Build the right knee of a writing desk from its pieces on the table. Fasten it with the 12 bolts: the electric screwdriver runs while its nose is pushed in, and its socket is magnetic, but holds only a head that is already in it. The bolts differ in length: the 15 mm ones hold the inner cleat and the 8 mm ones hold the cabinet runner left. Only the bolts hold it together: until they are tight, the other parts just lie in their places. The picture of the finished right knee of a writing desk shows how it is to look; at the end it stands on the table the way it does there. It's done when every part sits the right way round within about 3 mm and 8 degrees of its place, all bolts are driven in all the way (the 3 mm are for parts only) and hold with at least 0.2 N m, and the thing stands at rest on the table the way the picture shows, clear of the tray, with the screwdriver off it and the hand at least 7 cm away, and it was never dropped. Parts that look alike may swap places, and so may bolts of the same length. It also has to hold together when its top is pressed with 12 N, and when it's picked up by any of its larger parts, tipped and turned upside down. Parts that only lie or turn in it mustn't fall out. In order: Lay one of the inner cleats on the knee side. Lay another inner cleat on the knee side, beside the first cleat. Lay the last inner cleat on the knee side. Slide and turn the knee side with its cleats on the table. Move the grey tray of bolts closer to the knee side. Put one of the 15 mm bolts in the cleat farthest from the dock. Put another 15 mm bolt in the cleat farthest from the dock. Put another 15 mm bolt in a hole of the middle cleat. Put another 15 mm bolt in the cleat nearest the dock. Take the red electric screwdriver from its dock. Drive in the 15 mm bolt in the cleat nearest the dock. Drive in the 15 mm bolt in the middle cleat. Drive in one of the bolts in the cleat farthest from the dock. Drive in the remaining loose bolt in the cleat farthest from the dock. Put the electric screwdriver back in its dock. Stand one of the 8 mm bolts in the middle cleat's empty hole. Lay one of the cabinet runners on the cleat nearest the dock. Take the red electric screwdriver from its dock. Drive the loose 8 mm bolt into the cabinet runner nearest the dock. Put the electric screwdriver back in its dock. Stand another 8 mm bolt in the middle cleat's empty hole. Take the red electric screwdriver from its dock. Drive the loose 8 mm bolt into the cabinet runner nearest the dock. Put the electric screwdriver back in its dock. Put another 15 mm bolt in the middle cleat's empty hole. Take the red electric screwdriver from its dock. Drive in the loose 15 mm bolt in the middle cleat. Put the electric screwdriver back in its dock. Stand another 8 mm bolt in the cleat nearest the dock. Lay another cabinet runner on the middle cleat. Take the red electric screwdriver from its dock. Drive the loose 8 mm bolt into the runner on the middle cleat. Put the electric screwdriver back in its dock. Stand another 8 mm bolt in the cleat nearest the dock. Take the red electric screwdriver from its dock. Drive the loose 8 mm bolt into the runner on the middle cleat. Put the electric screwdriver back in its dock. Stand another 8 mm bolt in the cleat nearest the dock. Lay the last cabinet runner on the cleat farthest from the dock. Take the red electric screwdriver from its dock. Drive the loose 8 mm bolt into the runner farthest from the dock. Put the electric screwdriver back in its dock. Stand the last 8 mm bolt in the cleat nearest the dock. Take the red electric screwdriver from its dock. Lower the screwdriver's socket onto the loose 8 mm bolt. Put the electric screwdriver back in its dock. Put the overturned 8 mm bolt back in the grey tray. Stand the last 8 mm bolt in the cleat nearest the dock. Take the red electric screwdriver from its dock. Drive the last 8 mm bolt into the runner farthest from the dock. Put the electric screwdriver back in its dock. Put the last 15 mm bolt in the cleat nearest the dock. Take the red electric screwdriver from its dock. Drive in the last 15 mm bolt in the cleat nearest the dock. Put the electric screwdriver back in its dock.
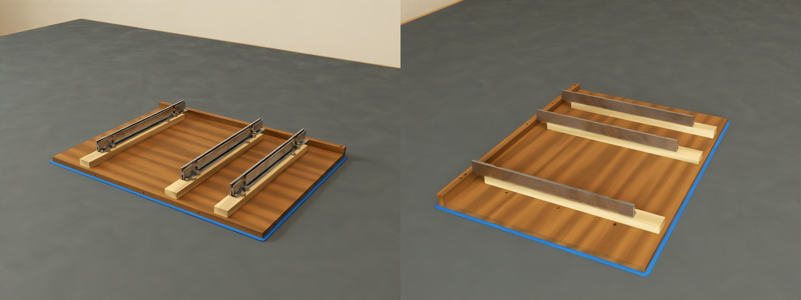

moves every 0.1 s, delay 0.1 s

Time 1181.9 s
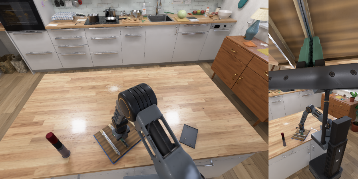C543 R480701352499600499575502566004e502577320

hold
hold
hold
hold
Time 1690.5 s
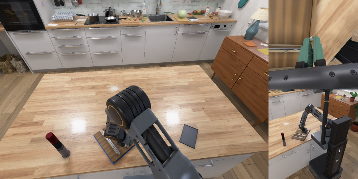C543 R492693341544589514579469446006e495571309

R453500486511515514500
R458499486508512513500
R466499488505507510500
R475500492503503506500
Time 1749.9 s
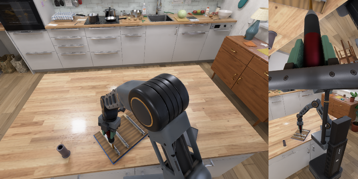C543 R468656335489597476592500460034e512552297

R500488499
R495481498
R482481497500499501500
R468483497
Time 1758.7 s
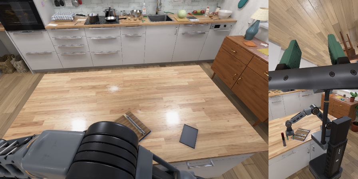C543 R407636270493597476596501473056e489557269

R503498490
hold
hold
hold
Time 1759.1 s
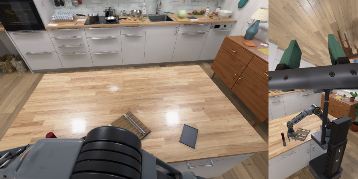C543 R409635261494597475597500476056e491556267

hold
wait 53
R499500499
R493499497
R486499494
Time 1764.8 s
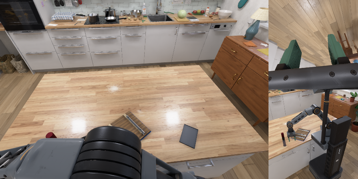C543 R409635261494597475597500476056e490556267

R477500489500498500500
R470499485500496500500
R469499483500496500500
R472499484500496500500
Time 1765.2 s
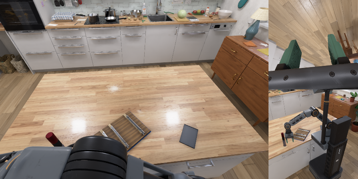C543 R400635257495597475598500479056e483562266

R480500489
R487500493
R493500497
hold
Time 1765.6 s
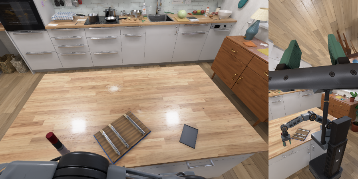C543 R390635252496597475599500483056e476571264

hold
hold
hold
hold
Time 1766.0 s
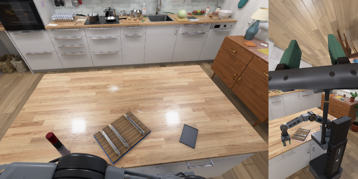C543 R390635251496597474598500483056e475572264

hold
hold
hold
hold
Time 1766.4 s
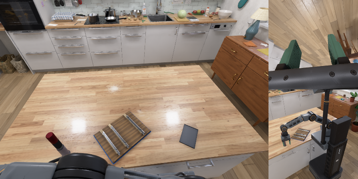C543 R390635251495597474598500483056e475572264

done
